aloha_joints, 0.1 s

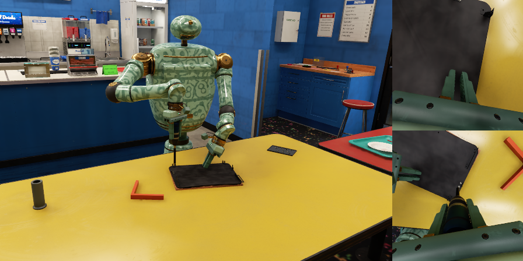R joints 71 38 -68 102 113 -122 71, 477 -184 198, 2 0 -100, 50 -87 0, 36. L joints 36 -5 -30 68 68 -106 145, 475 -24 30, -7 -42 -90, -99 17 0, 12. Torso joints 350. Base. Camera 1794 -624 661, -88 36 -30, 37 93 3
[0.628, -0.084, -0.517, 1.195, 1.184, -1.856, 2.524, 0.11, 1.248, 0.672, -1.195, 1.783, 1.977, -2.126, 1.232, 0.33, 0.350, 0.000, 0.000, 0.000]

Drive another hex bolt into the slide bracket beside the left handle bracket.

[0.626, -0.082, -0.516, 1.211, 1.190, -1.875, 2.540, 0.11, 1.253, 0.672, -1.196, 1.786, 1.985, -2.129, 1.236, 0.00, 0.350, 0.000, 0.000, 0.000]
